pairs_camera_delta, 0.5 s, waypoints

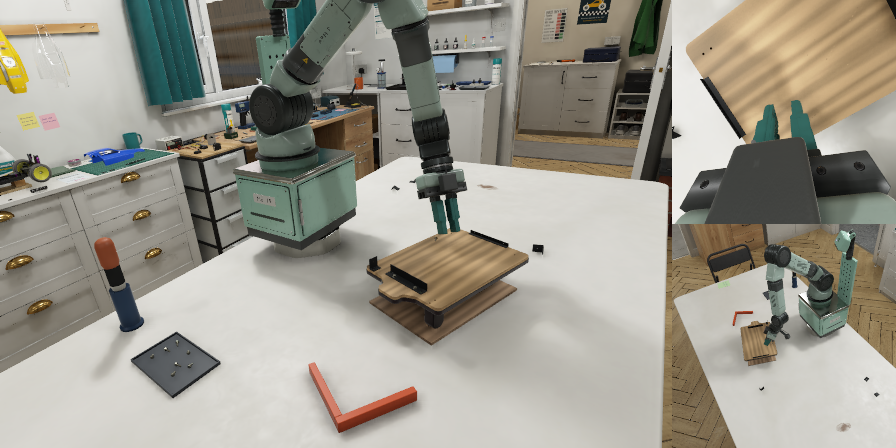R 247 8 895, 17 99 -1, -97 17 -19, 19. Camera 517, -8 -91 -41

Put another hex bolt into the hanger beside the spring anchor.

position x=-8 y=-3 z=+12 rotation rx=-26.5 ry=+20.7 rz=+7.2
